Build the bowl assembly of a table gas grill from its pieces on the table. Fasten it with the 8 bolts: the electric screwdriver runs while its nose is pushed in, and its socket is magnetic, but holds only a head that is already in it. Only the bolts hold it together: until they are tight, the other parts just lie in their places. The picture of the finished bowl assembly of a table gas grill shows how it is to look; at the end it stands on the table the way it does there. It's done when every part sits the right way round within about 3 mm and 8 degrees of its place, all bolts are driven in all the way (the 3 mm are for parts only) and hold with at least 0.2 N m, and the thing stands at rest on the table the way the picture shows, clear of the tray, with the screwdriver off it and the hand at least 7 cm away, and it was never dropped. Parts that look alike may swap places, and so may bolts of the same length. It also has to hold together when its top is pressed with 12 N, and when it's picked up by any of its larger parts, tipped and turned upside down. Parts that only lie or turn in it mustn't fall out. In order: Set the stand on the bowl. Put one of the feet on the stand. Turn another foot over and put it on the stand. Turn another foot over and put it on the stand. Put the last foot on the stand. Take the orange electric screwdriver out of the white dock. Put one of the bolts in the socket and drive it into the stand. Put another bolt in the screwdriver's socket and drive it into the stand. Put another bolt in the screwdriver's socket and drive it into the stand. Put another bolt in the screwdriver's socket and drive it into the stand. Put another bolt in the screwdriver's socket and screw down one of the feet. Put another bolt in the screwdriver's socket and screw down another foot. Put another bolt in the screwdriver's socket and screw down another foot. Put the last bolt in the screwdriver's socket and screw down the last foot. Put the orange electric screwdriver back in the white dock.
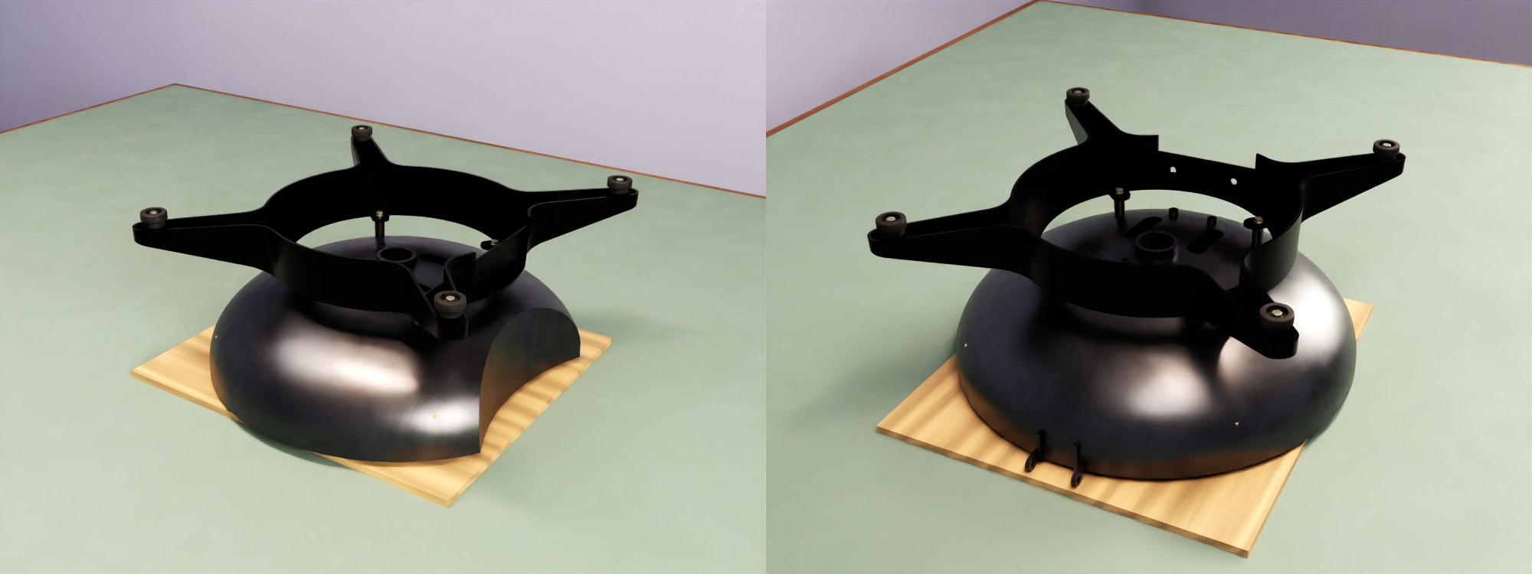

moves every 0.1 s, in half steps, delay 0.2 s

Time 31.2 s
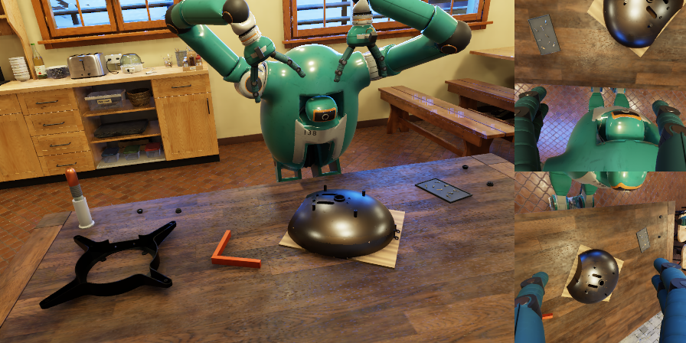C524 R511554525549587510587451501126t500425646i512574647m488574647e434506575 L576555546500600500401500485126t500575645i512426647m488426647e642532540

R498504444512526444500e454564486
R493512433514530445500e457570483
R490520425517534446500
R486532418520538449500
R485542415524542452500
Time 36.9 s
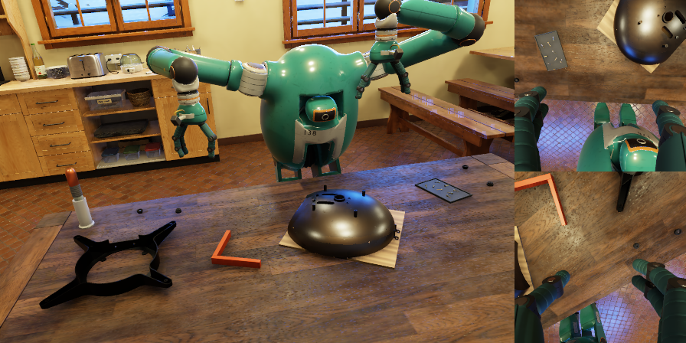C524 R445594505501600500408501538080t500451647i512548648m488548648e415535572 L591566531500600500401500485126t500575645i512426647m488426647e658529553

R415500521t500504500i500497500m500497500 L548528489
R416500519t500509500i500496500m500496500 L547528487
R416502519t500518499i500489500m500489500 L549528486
R414502520t500528495i500480498m500480498e498502525 L549528486e528512533
R413500522t500529493i500477497m500477497 L550528488
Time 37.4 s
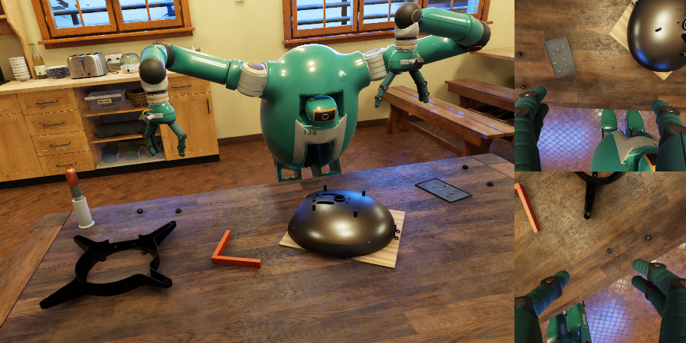C524 R423593511501600500408501538074t500455646i512546647m488546647e414533584 L604574527500600500401500485126t500575645i512426647m488426647e667534560

R413500522t500492501i500501500m500501500 L550528488
R414502520t500486503i500505501m500505501 L548526489
R416502519t500485504 L549526486
R414502520501500502500t500499501i500498500m500498500 L551528485
R415502521i500497500m500497500 L549528486
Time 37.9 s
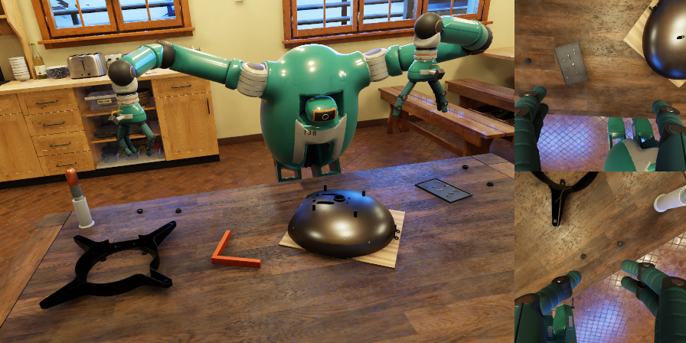C524 R399594516501600500408501538052t500466645i512535646m488535646e414533590 L617581524500600500401500485126t500575645i512426647m488426647e674538568

R417502521t500505500i500495500m500495500 L550528488
R415502521t500505500i500496500m500496500 L551528487
R421502519t500505500i500495500m500495500 L545526488
R436500514t500504500i500496500m500496500 L537522490
R454500510t500504500i500496500m500496500 L527514492
